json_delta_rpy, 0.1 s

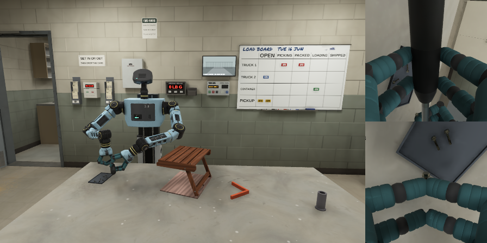R 451 -181 58, 1 0 -100, 48 -88 0, 0, tips 19 -4 108, 19 5 108, -19 6 109, -19 -6 109. L 594 -76 113, 33 -76 -56, 24 -51 83, 22, tips 19 19 130, 19 -19 130, -19 -19 130, -19 19 130. Base. Camera 1825 425 625, -98 -6 -18, -6 100 0

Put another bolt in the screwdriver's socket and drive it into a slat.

{"right": {"position": {"x": 1.0, "y": 0.6, "z": 0.1}}, "left": {"position": {"x": -2.0, "y": -4.0, "z": -7.5}, "rotation": {"roll": 0.0, "pitch": 0.0, "yaw": 1.3}, "grip": 0.06}}
